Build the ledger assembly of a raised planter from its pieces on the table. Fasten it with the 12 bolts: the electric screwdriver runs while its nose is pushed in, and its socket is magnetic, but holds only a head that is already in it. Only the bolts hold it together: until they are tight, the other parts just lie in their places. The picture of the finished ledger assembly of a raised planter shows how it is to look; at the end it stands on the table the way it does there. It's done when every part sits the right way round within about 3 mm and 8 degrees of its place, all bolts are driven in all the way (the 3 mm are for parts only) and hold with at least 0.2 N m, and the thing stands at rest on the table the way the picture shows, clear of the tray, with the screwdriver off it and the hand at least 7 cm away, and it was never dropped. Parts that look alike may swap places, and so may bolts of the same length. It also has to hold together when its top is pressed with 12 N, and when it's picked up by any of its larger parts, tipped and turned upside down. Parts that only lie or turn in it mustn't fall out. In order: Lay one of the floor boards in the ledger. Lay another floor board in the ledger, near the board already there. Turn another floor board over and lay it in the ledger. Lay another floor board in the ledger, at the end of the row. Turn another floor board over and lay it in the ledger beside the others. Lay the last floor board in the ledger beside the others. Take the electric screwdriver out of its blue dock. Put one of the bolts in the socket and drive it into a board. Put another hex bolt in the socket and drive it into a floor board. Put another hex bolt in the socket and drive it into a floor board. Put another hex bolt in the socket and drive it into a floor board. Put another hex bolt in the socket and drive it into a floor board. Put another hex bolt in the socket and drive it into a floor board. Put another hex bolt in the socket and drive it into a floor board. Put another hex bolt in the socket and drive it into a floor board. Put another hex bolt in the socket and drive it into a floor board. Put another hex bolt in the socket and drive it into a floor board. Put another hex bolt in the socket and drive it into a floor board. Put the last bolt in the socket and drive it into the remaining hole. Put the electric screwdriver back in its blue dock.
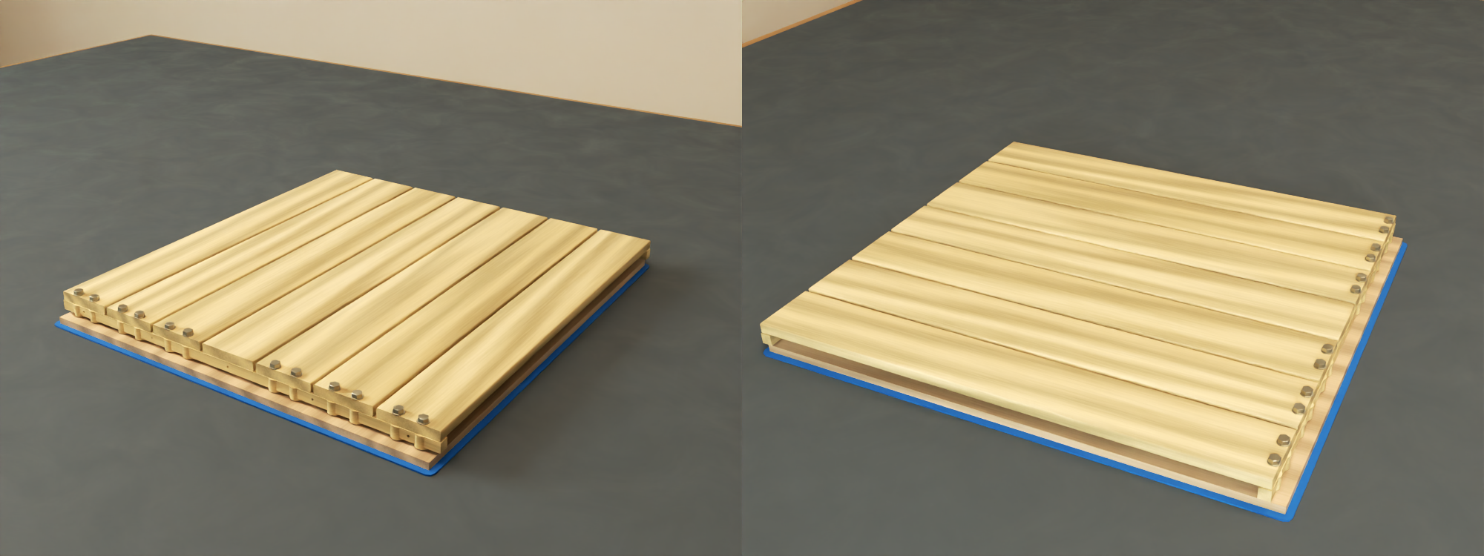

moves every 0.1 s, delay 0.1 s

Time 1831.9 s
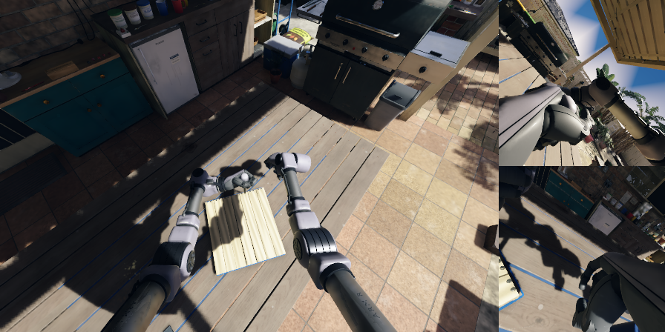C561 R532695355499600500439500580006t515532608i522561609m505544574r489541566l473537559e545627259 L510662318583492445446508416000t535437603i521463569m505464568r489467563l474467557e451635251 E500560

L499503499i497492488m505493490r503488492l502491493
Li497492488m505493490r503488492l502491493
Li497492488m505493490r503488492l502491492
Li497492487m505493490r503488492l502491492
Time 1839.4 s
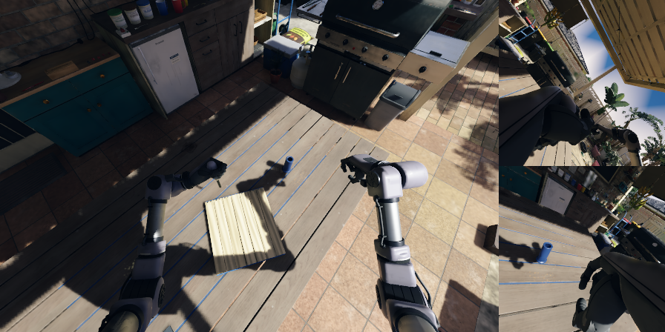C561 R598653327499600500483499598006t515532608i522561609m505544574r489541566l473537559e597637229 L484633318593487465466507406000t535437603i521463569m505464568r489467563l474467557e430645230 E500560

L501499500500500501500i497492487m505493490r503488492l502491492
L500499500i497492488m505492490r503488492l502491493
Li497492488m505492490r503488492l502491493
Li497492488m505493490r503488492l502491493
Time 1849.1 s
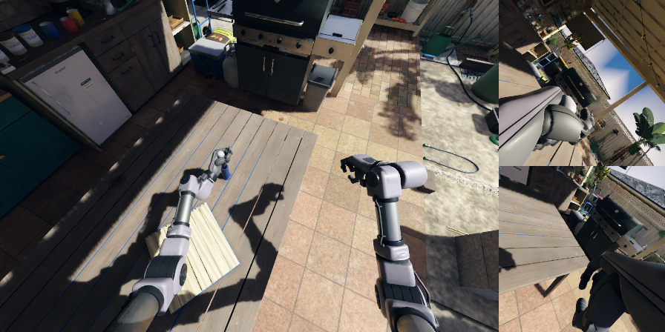C560 R591654327500600500484500599006t515532608i522561609m505544574r489541566l473537559e589638229 L480661359594488533533507406000t535437603i521463569m505464568r489467563l474467557e437641245 E500560

L500505501i496492487m505493490r503488492l502491492
L499506501i496492487m505493490r503488492l502491492
L499505501i496492487m505493490r503488492l502491492
L500505501i496492487m505493490r503488492l502491492
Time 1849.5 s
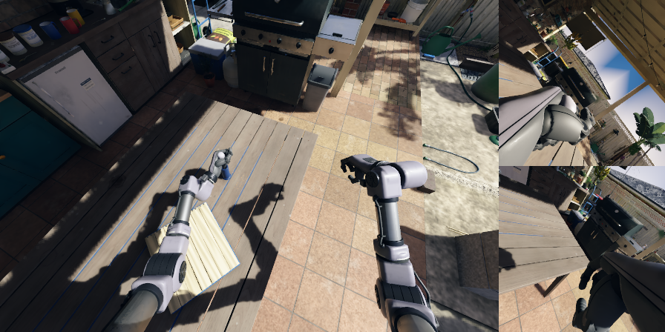C560 R592654327500600500484500599006t515532608i522561609m505544574r489541566l473537559e589638229 L480663359594489533534507406000t535437603i521463569m505464568r489467563l474467557e437641247 E500560

L500505501i496492488m505493490r503488492l502491492
L500506501i496492488m505493490r503488492l502491492
L500506500i496492487m505493490r503488492l502491493
L500505500i496492487m505493490r503488492l502491493
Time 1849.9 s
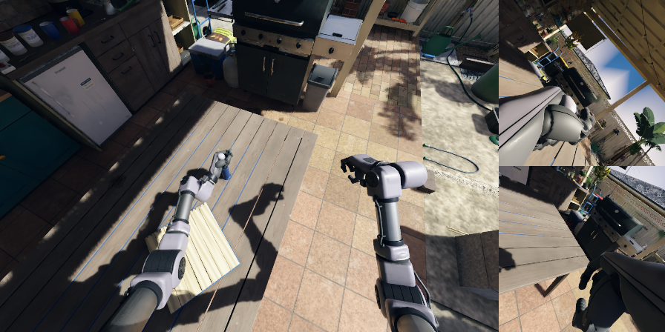C560 R591654327500600500484500599006t515532608i522561609m505544574r489541566l473537559e589638229 L480666360594488533533507406000t535437603i521463569m505464568r489467562l474467557e436639249 E500560

L500505500i496492487m505493490r503488492l502491493
L499505500i496492488m505493490r503488492l502491492
L499499500i496492487m505493490r503488492l502491492
L499499499i496492487m505493490r503488492l502491492
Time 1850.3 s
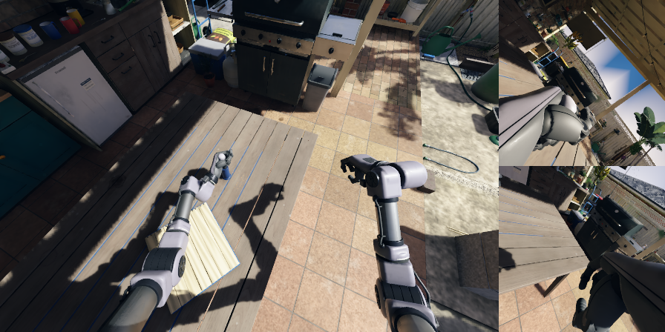C560 R592654327500600500484500599006t515532608i522561609m505544574r489541566l473537559e589638229 L480667360594489533534506406000t535437603i521463569m505464568r489467562l474467557e436638250 E500560

Li496492488m505493490r503488492l502491493
Li496492488m505493490r503488492l502491493
Li496492488m505493490r503488492l502491493
Li496492487m505493490r503488492l502491492
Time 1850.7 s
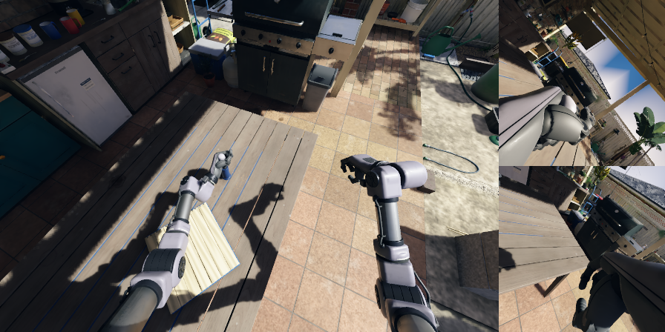C560 R592654327500600500484500599006t515532608i522561609m505544574r489541566l473537559e589638229 L480666360594488533533507406000t535437603i521463569m505464568r489467562l474467557e436639249 E500560

L499501500500500500500i500497496m500499498r500496497l499497498
Lt499502503i500501506m500499501
Lt497519515i499497532m500498517r500499508l500499502
L500500500t490547523i501470553m500473546r500488538l500500519
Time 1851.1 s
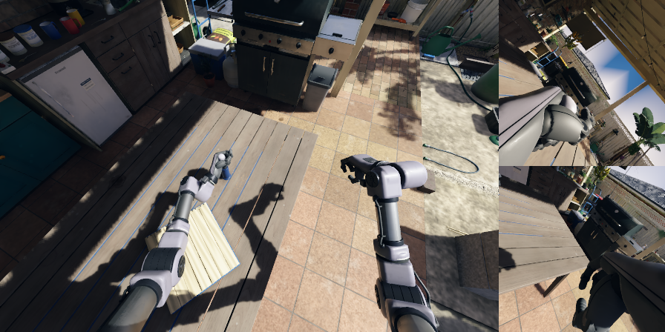C560 R592654327500600500484500599006t515532608i522561609m505544574r489541566l473537559e589638229 L480666360594488532533507406000t535439605i521463572m505464571r489468564l474467559e436638250 E500560

Lt485561517i505434549m500443552r497455556l497480544
Lt483554506i505435527m500434538r495431548l489443545
Lt488534497i504462503m500454512r495438522l486431524
Lt493516496i501488497m500483500l490453503
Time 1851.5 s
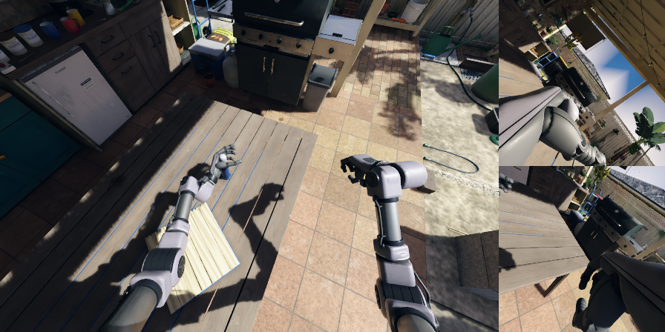C560 R591654327500600500484500599006t515532608i522561609m505544574r489541566l473537559e589638229 L480666360594488532533507406083t520502626i525402627m505407626r486417623l468434609e436639250 E500560

Li500495498m500492499r499487498l496480494
Lt499503499l499494497
L496501499m500496500l499496498
L486502495
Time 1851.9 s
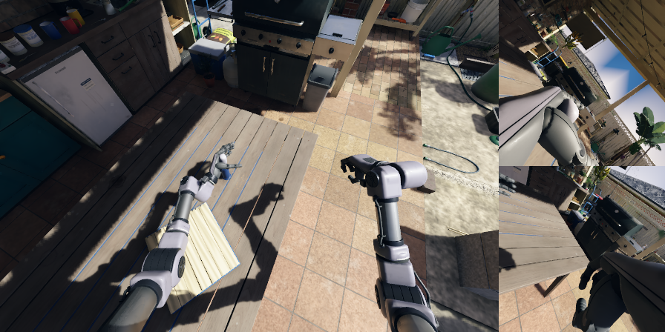C560 R591654327500600500484500599006t515532608i522561609m505544574r489541566l473537559e589638229 L480666360594489532533507406096t515512623i525399626m505394625r484394622l461400604e436639250 E500560

L474504490
L462504486
L457500485
L458490485
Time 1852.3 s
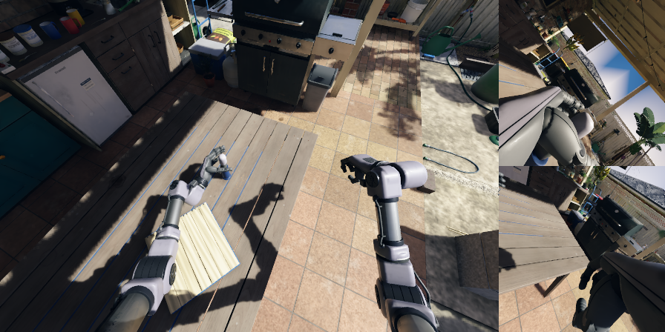C560 R591654327499600500484500599006t515532608i522561609m505544574r489541566l473537559e589638229 L467668355594489533533507406096t515512623i525399626m505394625r484394622l460398603e430641245 E500560

L465480487
L478474492
L488475496
L496487499
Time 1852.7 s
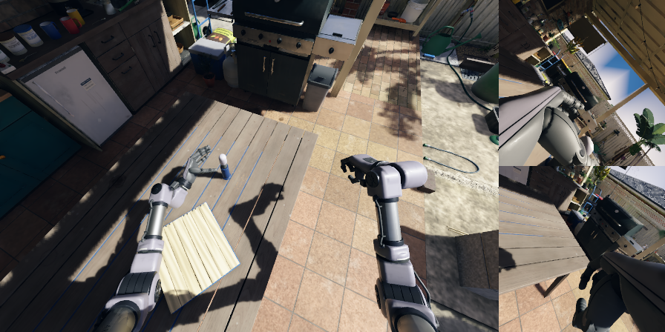C560 R592654327499600500484500599006t515532608i522561609m505544574r489541566l473537559e589638229 L453658351594489532533507406096t515512623i525399626m505394625r484394622l460398603e419645234 E500560

hold
L500500500
hold
hold
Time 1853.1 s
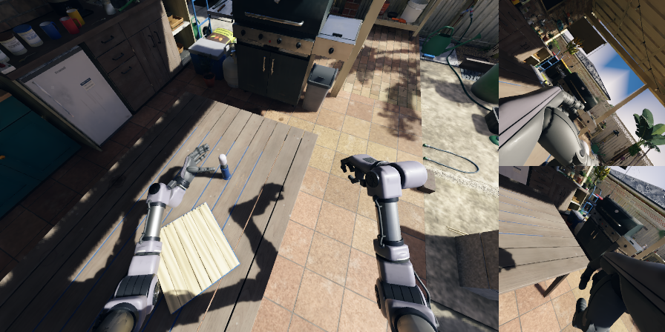C560 R591654327500600500484500599006t515532608i522561609m505544574r489541566l473537559e589638229 L453657350594489533533507406096t515512623i526399626m505394625r484394622l460398603e419645233 E500560

hold
hold
hold
hold
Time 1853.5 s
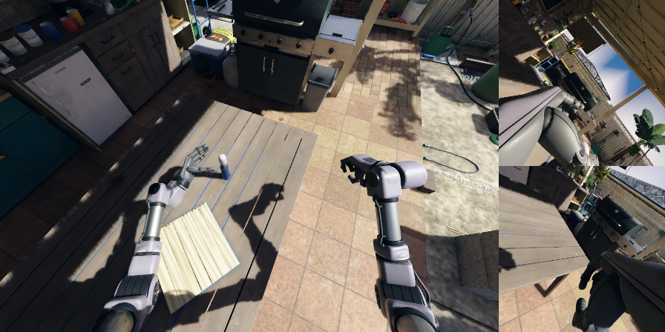C560 R591654327500600500484500599006t515532608i522561609m505544574r489541566l473537559e589638229 L453657351594488532533507406096t515512623i526399626m505394625r484394622l460398603e419645234 E500560

done
